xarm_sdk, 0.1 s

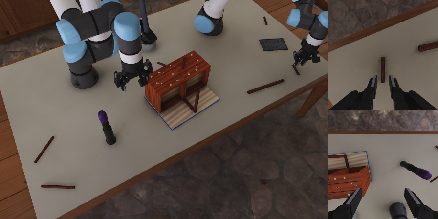R 480 -289 326, -1 -1 -100, 0 -100 1, 85. L 584 629 67, -1 0 -100, -36 -93 0, 26. Camera 1093 -509 1119, -48 27 -83, 49 87 0
right.set_servo_cartesian([480.0, -289.0, 325.9, 179.6, 0.5, 0.0])
right.set_gripper_position(848)
left.set_servo_cartesian([583.7, 629.5, 67.3, -179.9, 0.5, -21.1])
left.set_gripper_position(261)

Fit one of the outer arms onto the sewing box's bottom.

right.set_servo_cartesian([479.9, -289.1, 326.0, 179.6, 0.5, 0.0])
left.set_servo_cartesian([585.0, 629.9, 47.3, -179.9, 0.5, -21.1])
